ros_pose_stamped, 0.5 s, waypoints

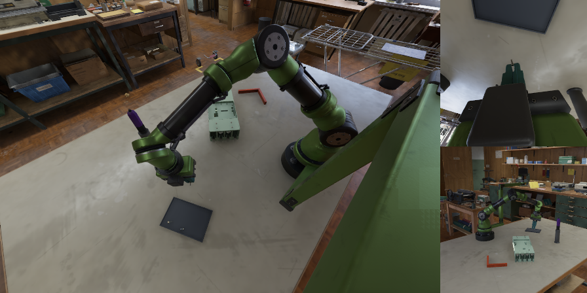R 245 379 73, -4 -23 -97, 68 71 -19, 5. Camera 31 449 536, 41 -41 -81, -71 -71 0
pose: {position: {x: 0.2455, y: 0.3792, z: 0.0729}, orientation: {x: 0.365, y: 0.924, z: -0.113, w: 0.024}}
gripper: {position: 0.0053}

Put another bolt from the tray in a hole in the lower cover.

pose: {position: {x: 0.2748, y: 0.3195, z: 0.0964}, orientation: {x: 0.581, y: 0.785, z: -0.204, w: -0.068}}
gripper: {position: 0.0002}
